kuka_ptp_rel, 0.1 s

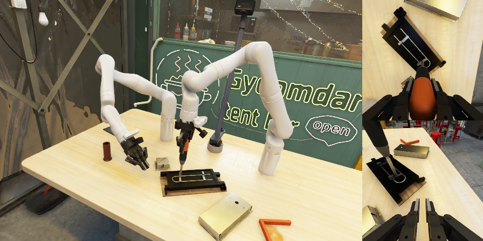R joints -53 63 -56 112 -10 28 105, 492 -216 863, 13 79 -60, 99 -17 0, 12. L joints 56 32 16 81 -10 67 -124, 413 -52 979, 0 -3 -100, 100 -8 1, 35. Camera 1173 251 1484, -83 -36 -42, -43 90 8

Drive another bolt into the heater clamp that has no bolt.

L: GRIP(25.3)
